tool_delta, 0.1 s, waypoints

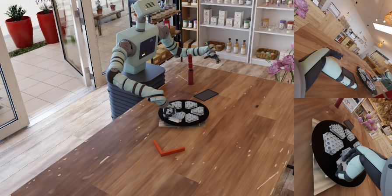R 66 967 1514, -4 100 -2, 81 4 58, 8, tips 15 25 90, 15 54 91, 6 37 63. L 416 852 2083, -60 3 -80, -80 -10 59, 81, tips 13 10 103, 18 -88 105, 4 -90 106. Base. Camera 1007, -3 48 88, 100 7 0

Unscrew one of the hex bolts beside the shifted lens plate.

R500498501500502566499t500500501i500499501m500500500 L500500500500500500499t500499500i500499500m500500500 B501500500
